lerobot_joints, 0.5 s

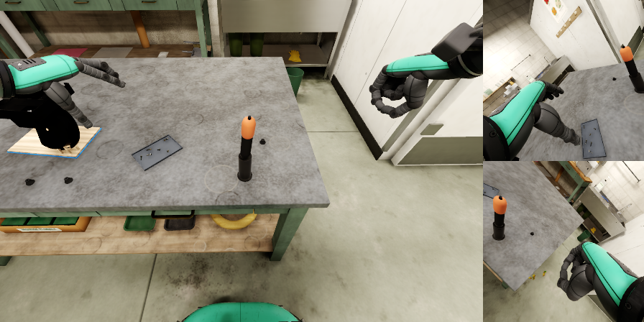R joints 58 81 -35 122 78 -72 24, 472 -291 280, 1 0 -100, 97 26 1, 0, tips 18 41 106, 19 51 107, 7 44 65, -10 42 57, -21 41 52. L joints 10 72 8 115 93 -47 -16, 517 289 281, 35 -24 -91, -74 52 -42, 96, tips 15 9 124, 21 -102 125, 4 -102 125, -13 -103 122, -28 -101 104. Torso joints 245. Base. Camera 135 -4 533, 64 -1 -77, -1 -100 0
{"right_j1.pos": 57.8, "right_j2.pos": 80.6, "right_j3.pos": -35.5, "right_j4.pos": 122.1, "right_j5.pos": 78.1, "right_j6.pos": -72.0, "right_j7.pos": 24.2, "right_grip.pos": 0, "right_thumb_x.pos": 17.7, "right_thumb_y.pos": 40.5, "right_thumb_z.pos": 105.9, "right_index_x.pos": 19.2, "right_index_y.pos": 51.5, "right_index_z.pos": 107.1, "right_middle_x.pos": 6.8, "right_middle_y.pos": 44.2, "right_middle_z.pos": 64.7, "right_ring_x.pos": -10.0, "right_ring_y.pos": 42.2, "right_ring_z.pos": 57.3, "right_little_x.pos": -21.5, "right_little_y.pos": 41.0, "right_little_z.pos": 52.1, "left_j1.pos": 10.0, "left_j2.pos": 72.1, "left_j3.pos": 8.4, "left_j4.pos": 115.5, "left_j5.pos": 93.2, "left_j6.pos": -47.0, "left_j7.pos": -16.3, "left_grip.pos": 100, "left_thumb_x.pos": 15.2, "left_thumb_y.pos": 8.6, "left_thumb_z.pos": 124.2, "left_index_x.pos": 20.7, "left_index_y.pos": -102.2, "left_index_z.pos": 125.4, "left_middle_x.pos": 3.8, "left_middle_y.pos": -102.4, "left_middle_z.pos": 125.4, "left_ring_x.pos": -12.8, "left_ring_y.pos": -103.1, "left_ring_z.pos": 122.0, "left_little_x.pos": -28.1, "left_little_y.pos": -101.2, "left_little_z.pos": 104.0, "t1.pos": 244.9, "forward.pos": 0.0, "left.pos": 0.0, "turn_left.pos": 0.0}

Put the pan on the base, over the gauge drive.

{"right_j1.pos": 58.0, "right_j2.pos": 80.1, "right_j3.pos": -35.5, "right_j4.pos": 122.1, "right_j5.pos": 77.8, "right_j6.pos": -72.5, "right_j7.pos": 24.4, "right_grip.pos": 0, "right_thumb_x.pos": 18.4, "right_thumb_y.pos": 43.0, "right_thumb_z.pos": 104.5, "right_index_x.pos": 19.9, "right_index_y.pos": 49.5, "right_index_z.pos": 106.1, "right_middle_x.pos": 6.8, "right_middle_y.pos": 43.7, "right_middle_z.pos": 65.1, "right_ring_x.pos": -10.5, "right_ring_y.pos": 41.7, "right_ring_z.pos": 57.9, "right_little_x.pos": -21.1, "right_little_y.pos": 41.0, "right_little_z.pos": 52.3, "left_j1.pos": 9.8, "left_j2.pos": 71.9, "left_j3.pos": 8.6, "left_j4.pos": 115.1, "left_j5.pos": 93.5, "left_j6.pos": -47.1, "left_j7.pos": -16.8, "left_grip.pos": 100, "left_thumb_x.pos": 15.0, "left_thumb_y.pos": 8.6, "left_thumb_z.pos": 124.2, "left_index_x.pos": 20.8, "left_index_y.pos": -102.2, "left_index_z.pos": 125.4, "left_middle_x.pos": 4.3, "left_middle_y.pos": -102.9, "left_middle_z.pos": 125.5, "left_ring_x.pos": -12.8, "left_ring_y.pos": -103.2, "left_ring_z.pos": 122.0, "left_little_x.pos": -28.0, "left_little_y.pos": -100.7, "left_little_z.pos": 104.9, "t1.pos": 244.9, "forward.pos": 9.2, "left.pos": 61.6, "turn_left.pos": 0.0}
